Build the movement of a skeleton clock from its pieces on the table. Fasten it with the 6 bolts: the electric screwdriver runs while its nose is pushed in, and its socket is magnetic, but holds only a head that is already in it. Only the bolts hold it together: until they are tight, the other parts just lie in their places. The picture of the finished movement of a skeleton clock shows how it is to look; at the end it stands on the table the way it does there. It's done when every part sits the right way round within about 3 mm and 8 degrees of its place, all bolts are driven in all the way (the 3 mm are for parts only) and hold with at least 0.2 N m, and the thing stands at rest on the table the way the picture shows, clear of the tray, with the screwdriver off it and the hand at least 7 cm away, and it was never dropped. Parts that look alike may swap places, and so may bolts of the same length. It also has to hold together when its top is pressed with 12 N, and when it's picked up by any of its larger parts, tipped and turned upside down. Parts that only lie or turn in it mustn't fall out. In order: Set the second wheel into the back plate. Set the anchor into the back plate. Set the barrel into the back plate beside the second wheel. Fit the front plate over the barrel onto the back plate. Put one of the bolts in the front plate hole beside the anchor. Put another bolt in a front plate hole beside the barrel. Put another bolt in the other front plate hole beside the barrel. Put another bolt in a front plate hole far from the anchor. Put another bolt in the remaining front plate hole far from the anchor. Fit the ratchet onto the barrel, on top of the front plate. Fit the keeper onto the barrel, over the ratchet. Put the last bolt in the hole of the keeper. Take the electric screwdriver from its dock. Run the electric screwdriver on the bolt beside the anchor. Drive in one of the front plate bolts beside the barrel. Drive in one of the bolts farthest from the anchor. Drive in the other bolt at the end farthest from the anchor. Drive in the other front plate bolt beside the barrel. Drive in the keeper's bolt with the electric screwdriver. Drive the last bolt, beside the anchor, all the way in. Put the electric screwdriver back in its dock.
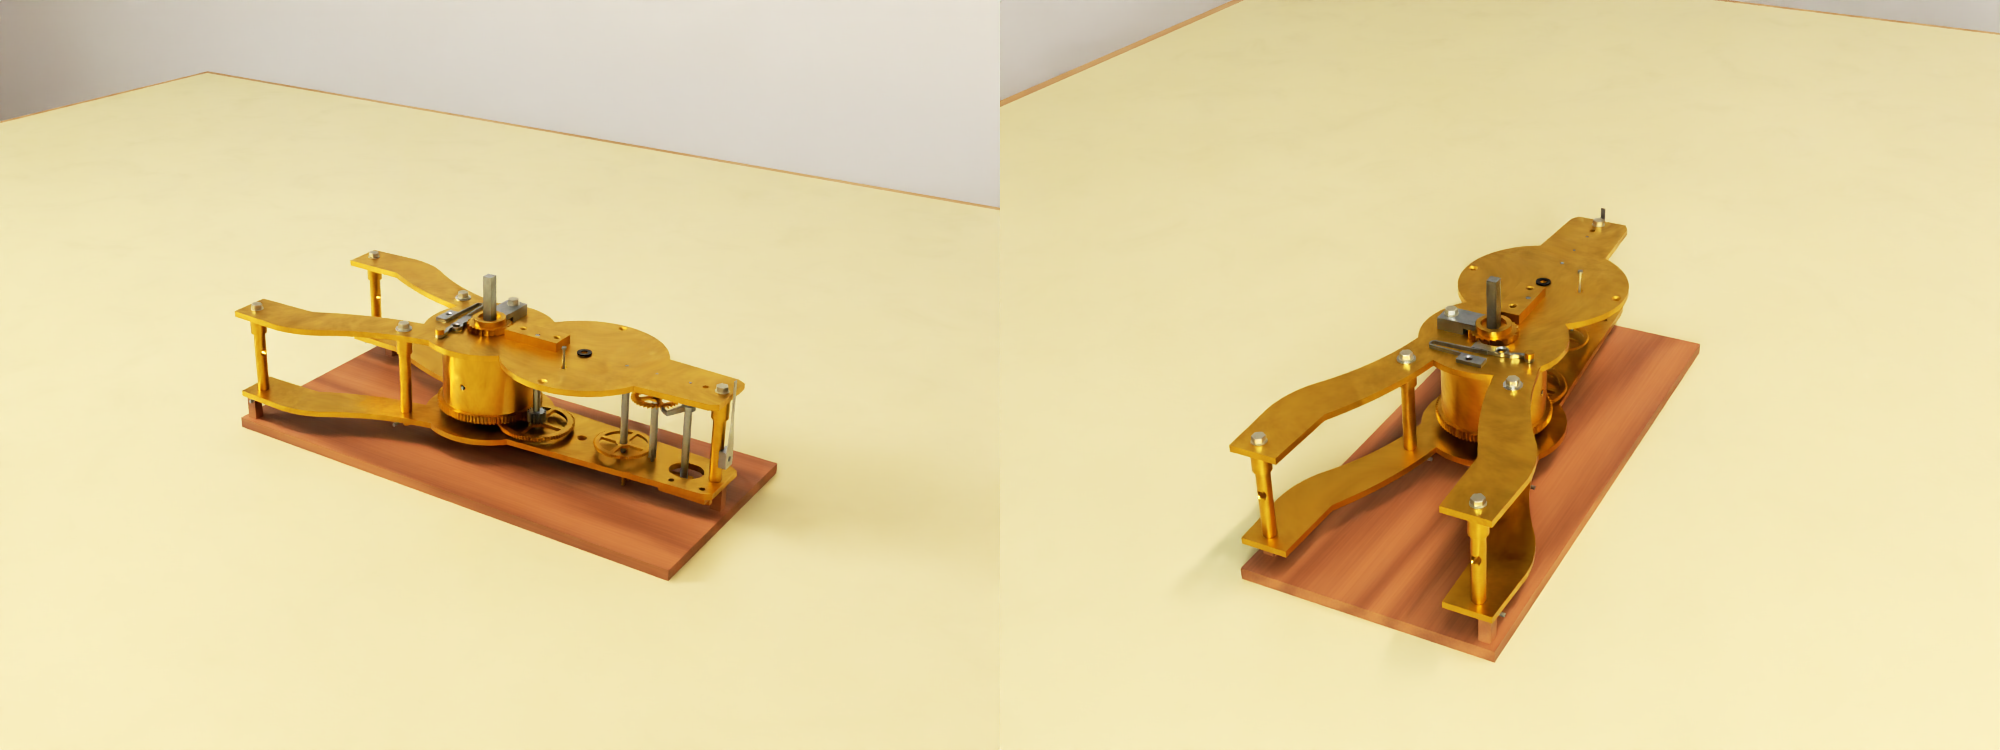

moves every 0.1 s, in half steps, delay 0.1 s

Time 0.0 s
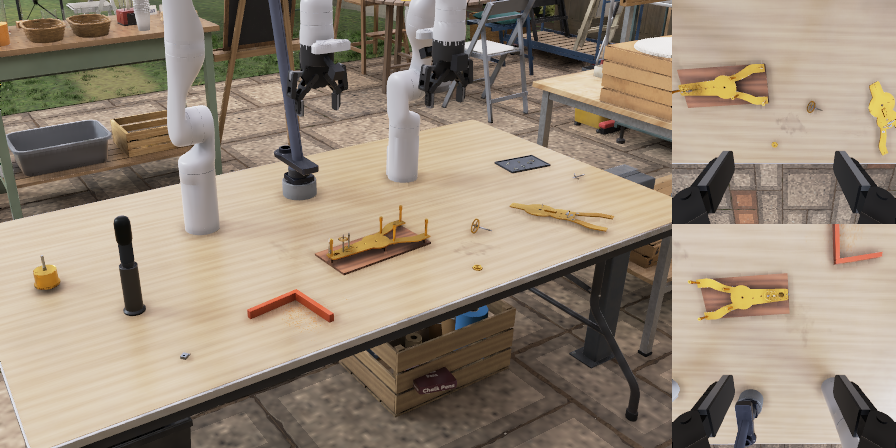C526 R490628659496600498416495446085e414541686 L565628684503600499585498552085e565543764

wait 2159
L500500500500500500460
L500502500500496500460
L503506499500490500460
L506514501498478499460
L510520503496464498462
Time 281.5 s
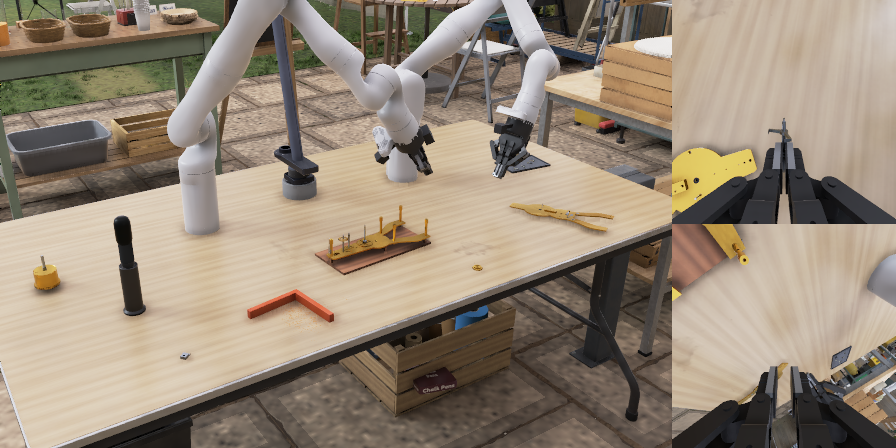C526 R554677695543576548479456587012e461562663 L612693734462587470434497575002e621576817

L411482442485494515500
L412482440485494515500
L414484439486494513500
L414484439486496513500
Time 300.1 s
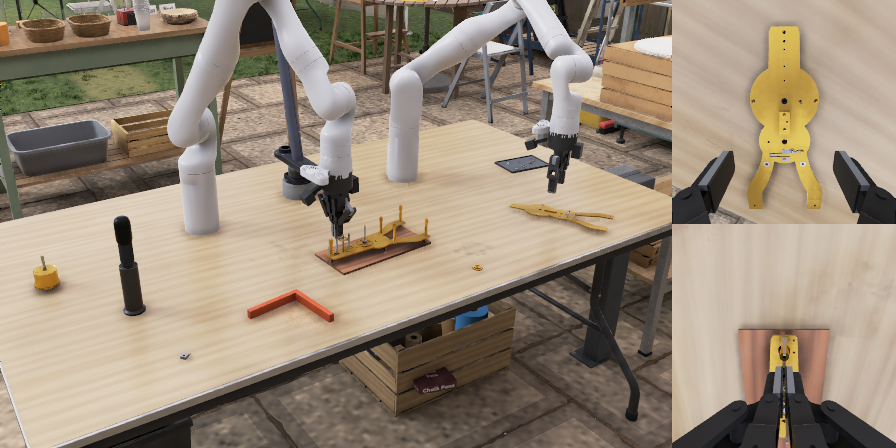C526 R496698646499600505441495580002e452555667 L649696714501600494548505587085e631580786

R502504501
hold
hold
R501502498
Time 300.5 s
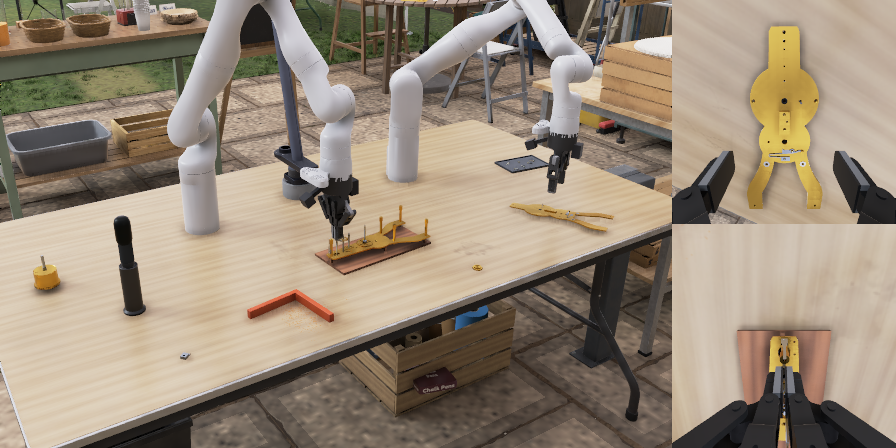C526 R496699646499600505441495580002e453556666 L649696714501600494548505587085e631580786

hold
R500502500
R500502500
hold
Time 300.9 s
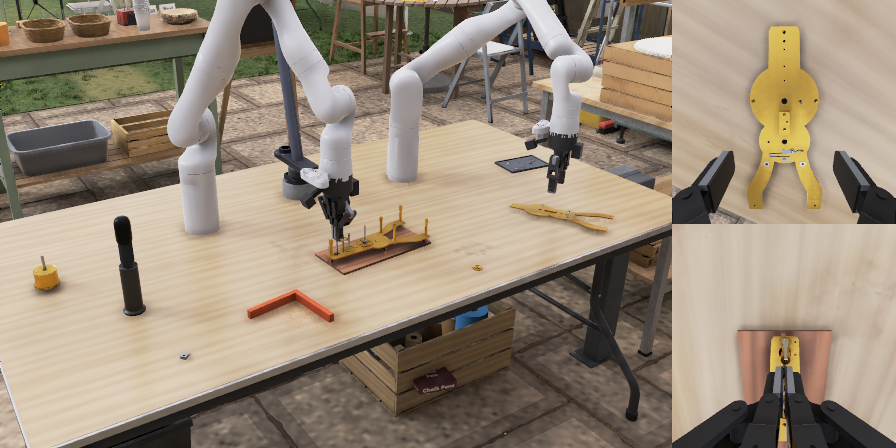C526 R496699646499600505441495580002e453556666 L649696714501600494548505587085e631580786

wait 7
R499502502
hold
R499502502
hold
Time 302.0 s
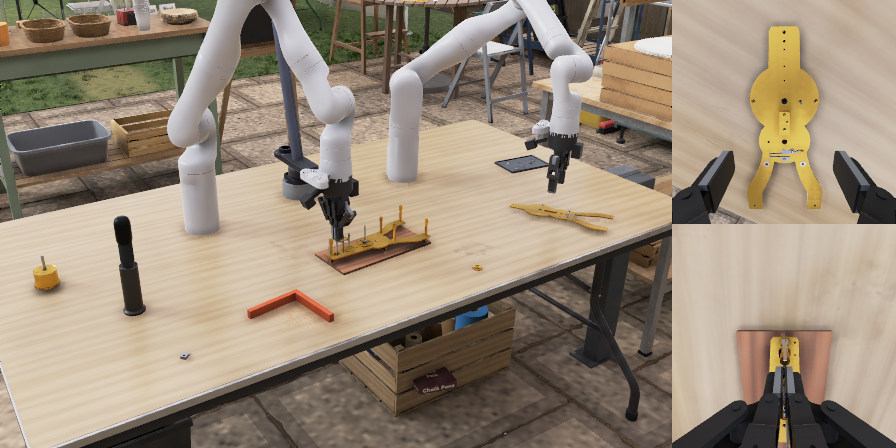C526 R496700646499600505441495580002e453556666 L649696714501600494548505587085e631580786

R501502503
hold
hold
hold
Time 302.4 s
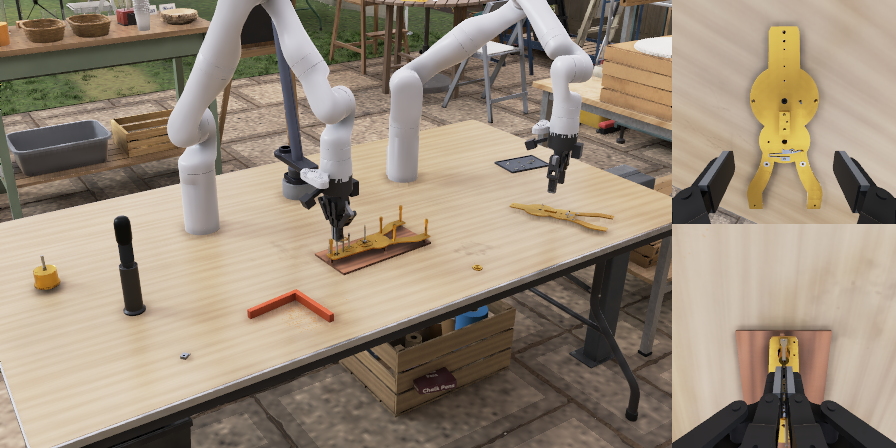C526 R496700646499600505441495580002e453556666 L649696714501600494548505587085e631580786

hold
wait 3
R500500500496500503500
hold
hold
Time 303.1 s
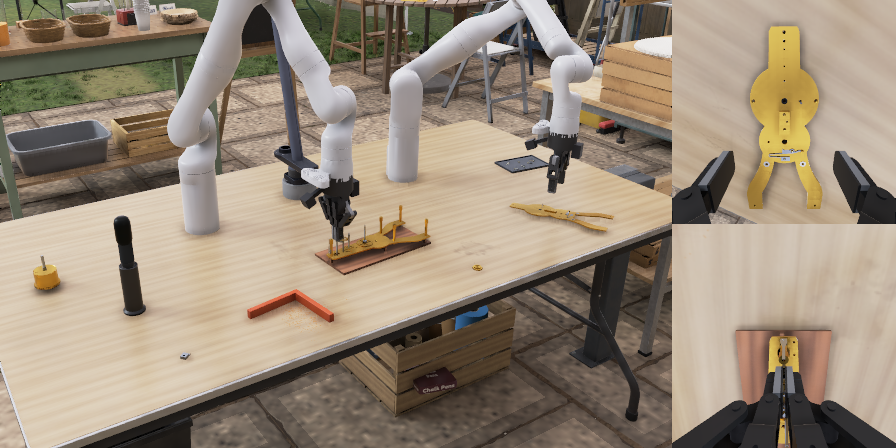C526 R496700646498600504441496580002e454556667 L649696714501600494548505587085e631580786

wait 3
R500500500500500500514
R500500500500500500506
hold
hold
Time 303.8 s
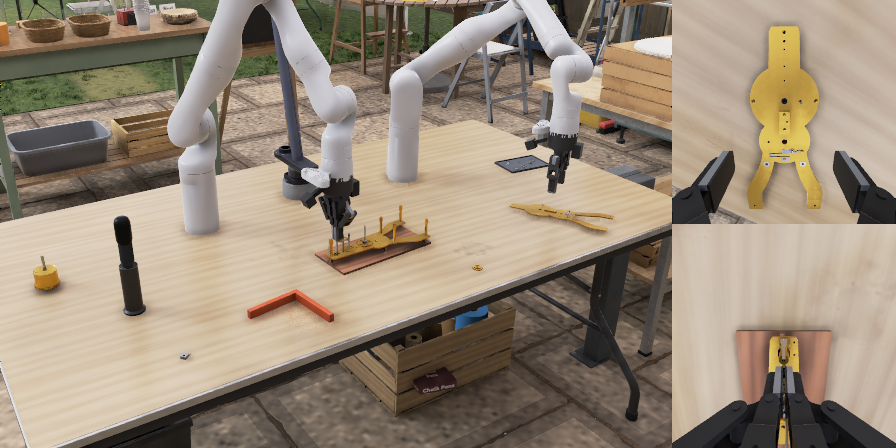C526 R496700646498600504441496580002e454556667 L649696714501600494548505587085e631580786

hold
hold
hold
hold
hold
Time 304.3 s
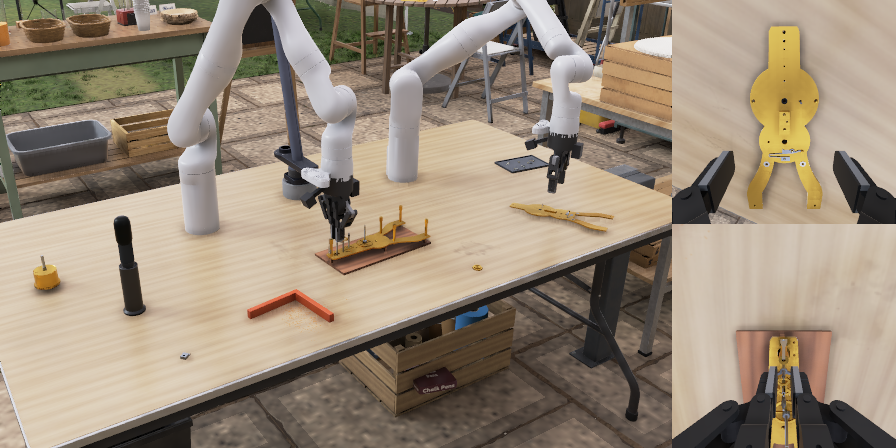C526 R496700646498600504441496580012e454556668 L649696714501600494548505587085e631580786

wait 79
R500494500
R499484502
R502470501
R499462497500502500500
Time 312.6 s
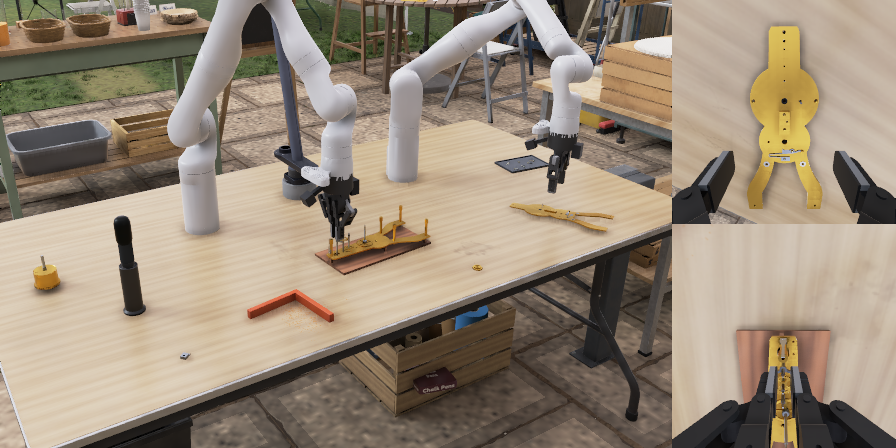C526 R496697646498600504441496580012e452555669 L649696714501600494548505587085e631580786

R489458494500506500500
R471462494502514501508
R446472492500526500500
R421482491500536500500
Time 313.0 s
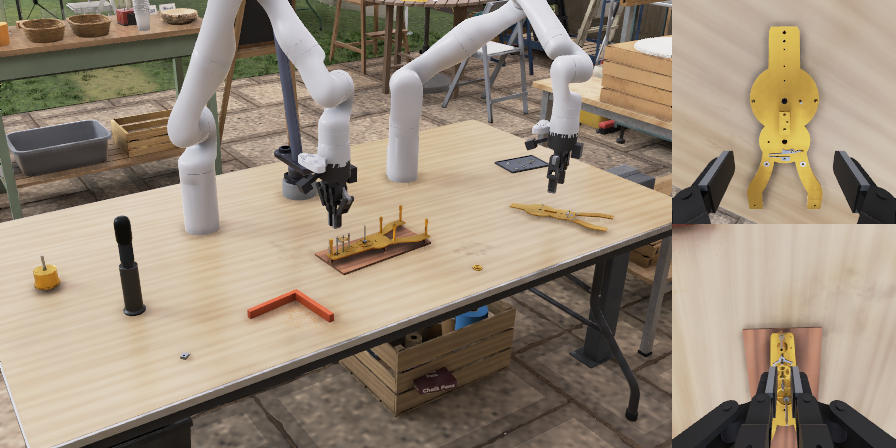C526 R492689645499600504447496585018e444550672 L649696714501600494548505587085e631580786

R408492490500544500500
R400498488500548500500
R395504486502550501500
R396502484500550500500
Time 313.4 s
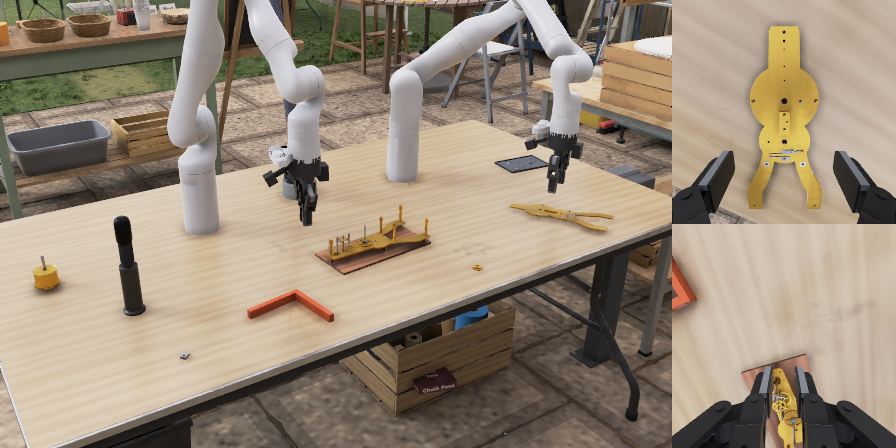C526 R471688644500600504478496597020e432546676 L649696714501600494548505587085e631580786

R397500482500550500500
R396500484500550500500
R393500485499550502500
R395500486499552502500
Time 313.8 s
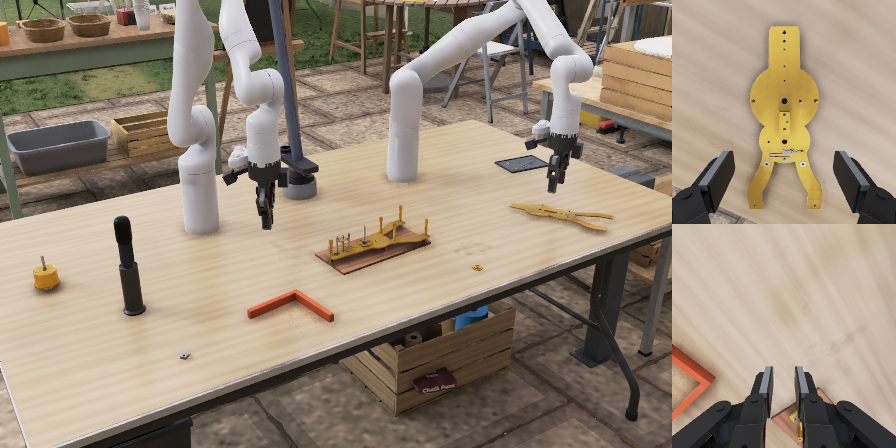C526 R449688641502600504515495599020e423543680 L649696714501600494548505587085e631580786

R395500481500552500500
R394502478502550501500
R393500480501550503500
R393498480499550502500
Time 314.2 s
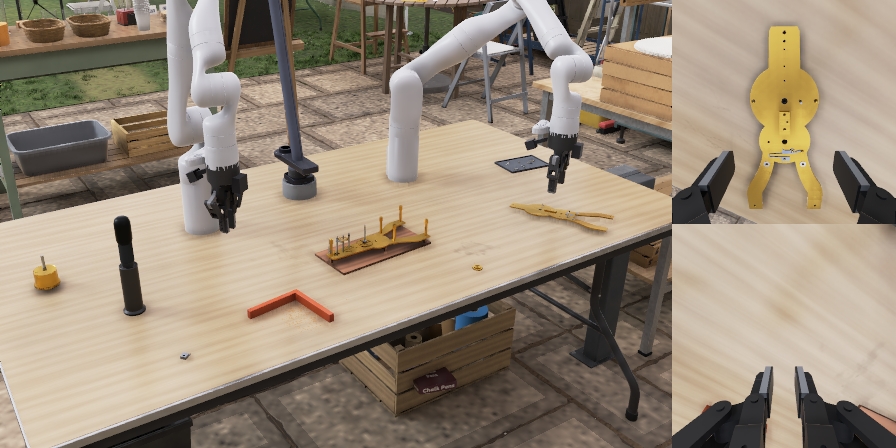C526 R426688638504600504551495586020e416542681 L649696714501600494548505587085e631580786

R395496486499550502500
R398496487499550502500
R399498486501550503500
R397498480501550503500e498506470
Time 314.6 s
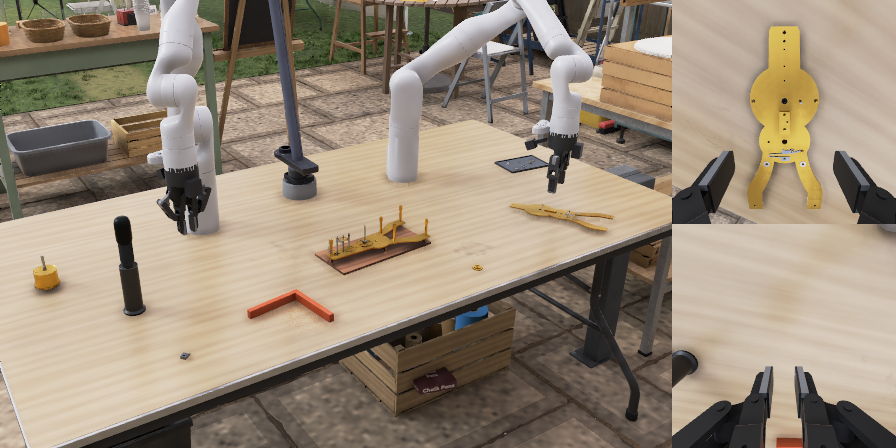C526 R405687636505600502579495561020e413542680 L649696714501600494548505587085e631580786

R397500482500552500500
R396500484499552502500
R396498487501550503500
R398496483499550502500
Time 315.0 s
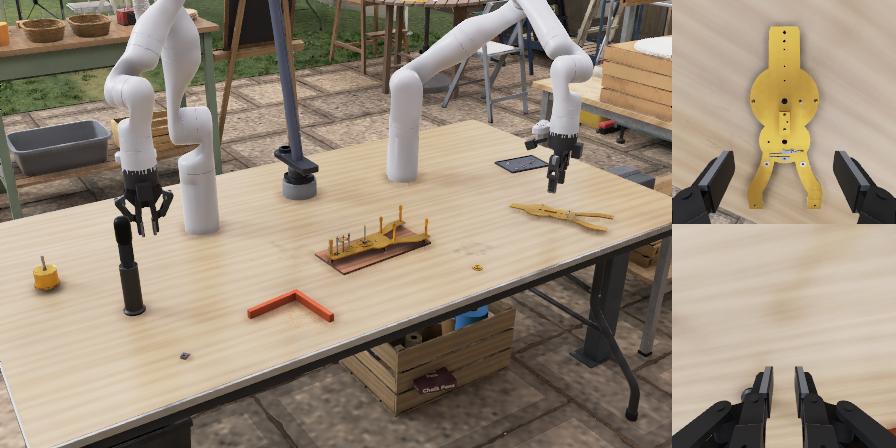C526 R386687634505600500595495532020e411543673 L649696714501600494548505587085e631580786

R397500485500550500500
R397504485500550500500
R397504482500550500500
R395502481500550500500
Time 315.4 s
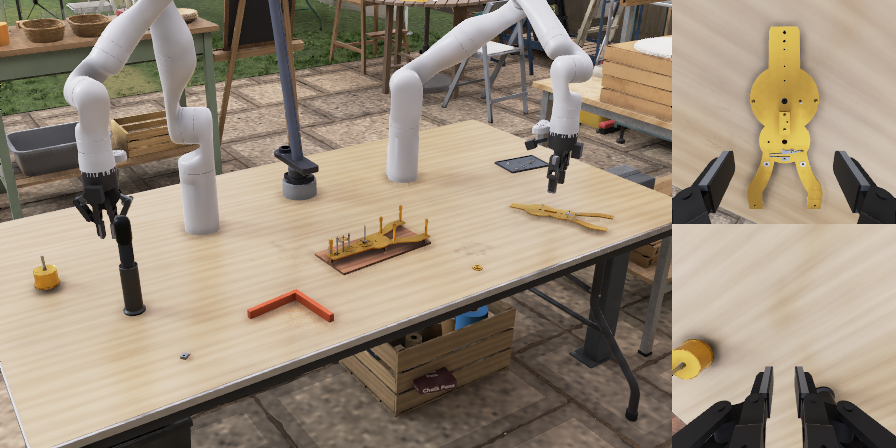C526 R365687631505600499600495495020e406547662 L649696714501600494548505587085e631580786

R396500484500550500500
R400500488499550502500
R411502489499544502500e464532447
R422502489500538500500
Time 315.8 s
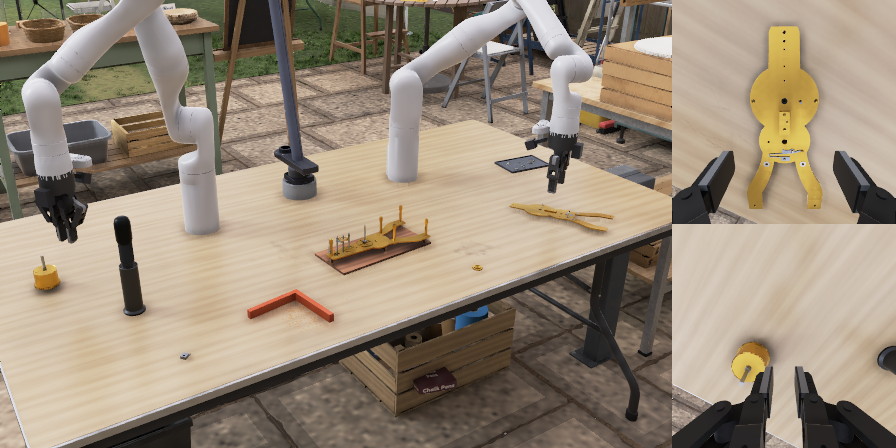C526 R342687628504600497589495454020e395555646 L649696714501600494548505587085e631580786

R445502489500526500500
R465502493499516502500
R484502496499508502500
hold
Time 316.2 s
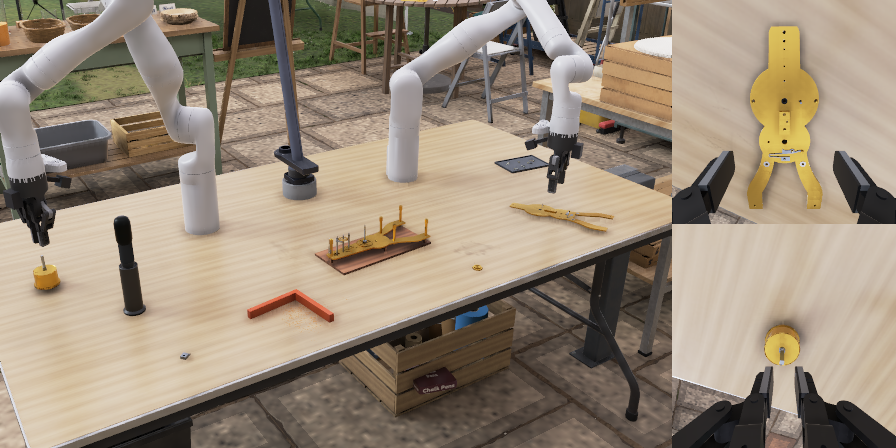C526 R332688626503600497580496440020e391559641 L649696714501600494548505587085e631580786

hold
hold
hold
hold
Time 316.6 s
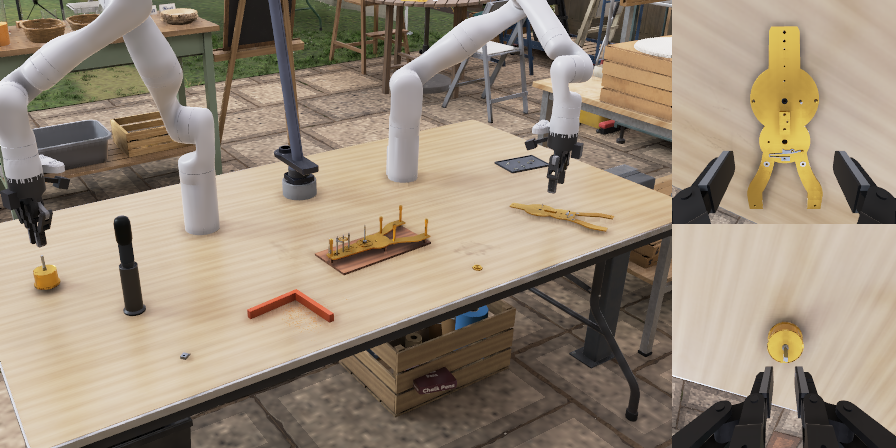C526 R332688625503600496579496439020e391559641 L649696714501600494548505587085e631580786

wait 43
R500502500
R500506500500502500500
R500514500500506500500
R502524501500508500500
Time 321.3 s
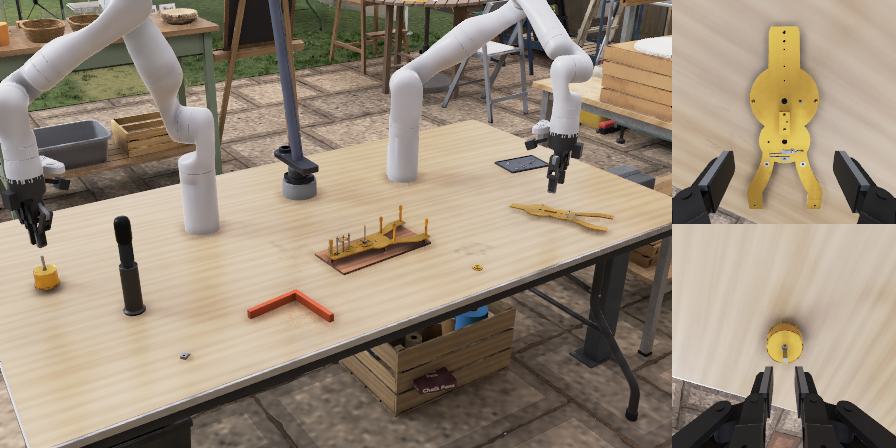C526 R332689625502600496579496438020e391559641 L649696714501600494548505587085e631580786

R502532501500510500500
R502536501500510500500
R503536499
R503530499500504500500
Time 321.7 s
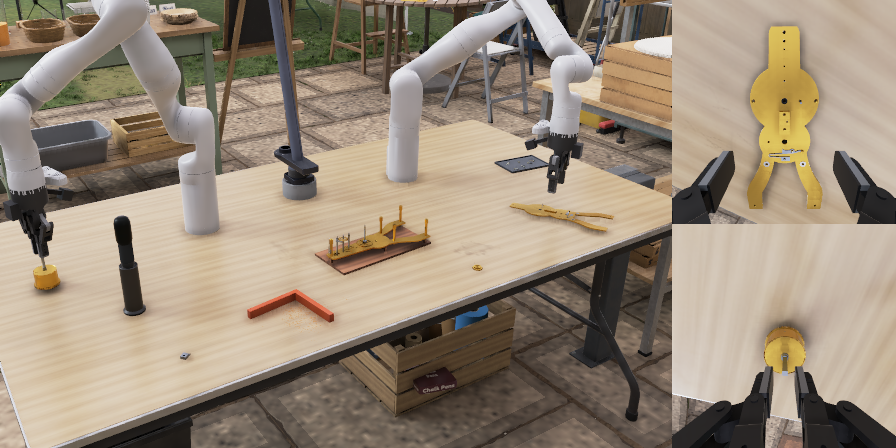C526 R332696625502600496574496433020e388563636 L649696714501600494548505587085e631580786

R501524498
R498516499
R500512500
R500506500
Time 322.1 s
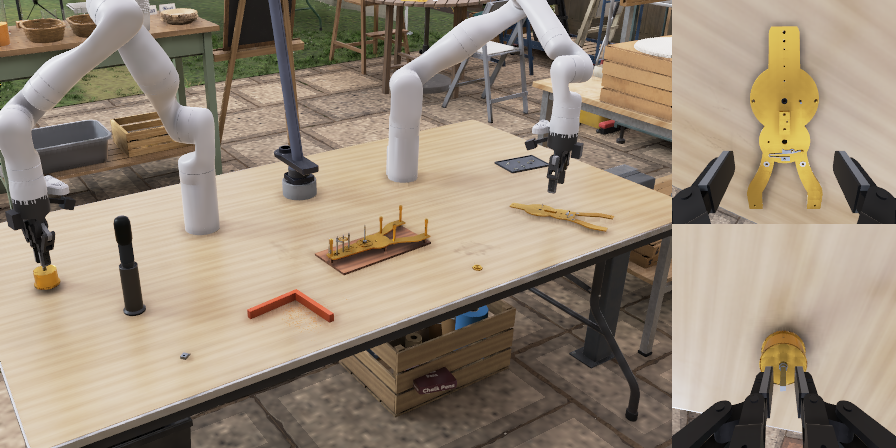C526 R332700625502600496573496432020e387564635 L649696714501600494548505587085e631580786

R502504501
hold
hold
hold
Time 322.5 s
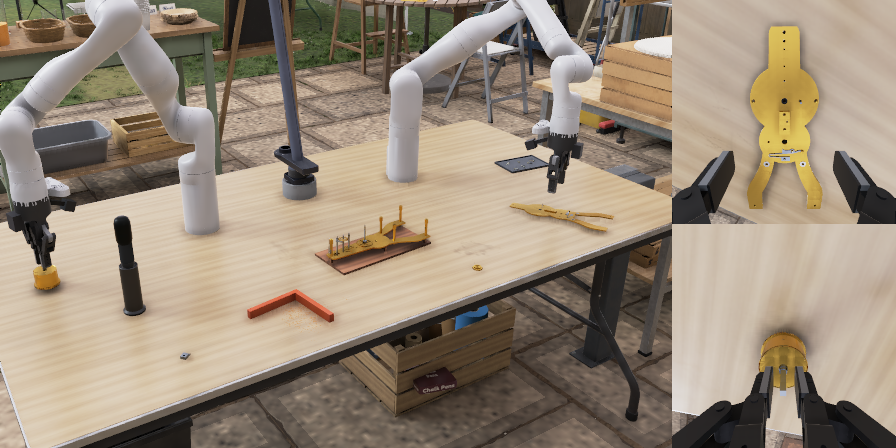C526 R332701625502600496573496432020e386565634 L649696714501600494548505587085e631580786

R498500499500500500480
hold
R500500500
hold
hold
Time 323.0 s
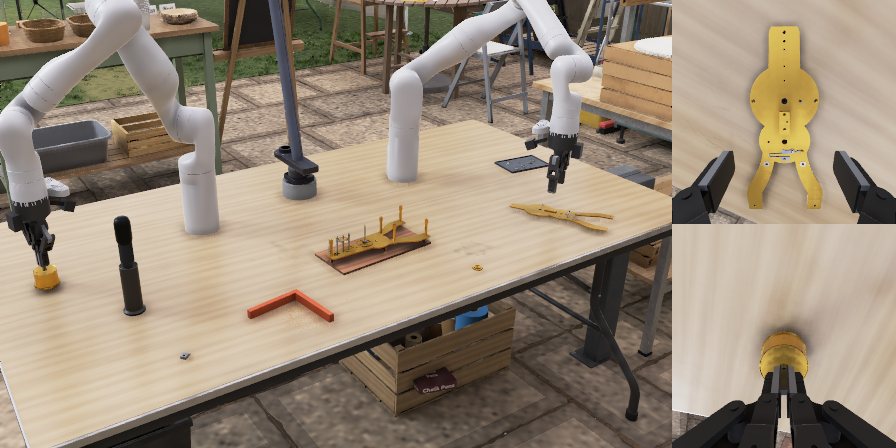C526 R332701625502600496573496432004e386565634 L649696714501600494548505587085e631580786

hold
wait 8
R500496500
R500492500
R500482500
